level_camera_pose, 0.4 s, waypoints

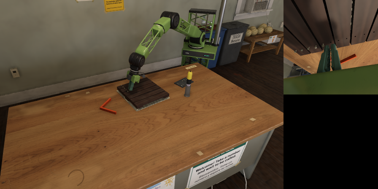R -95 807 1255, -24 96 -14, 54 1 -84, 6. Base. Camera 876, 0 56 83, 100 1 0
R476702564476596486554501416006 B500500500

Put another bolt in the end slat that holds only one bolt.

R476703564476596486554501416000
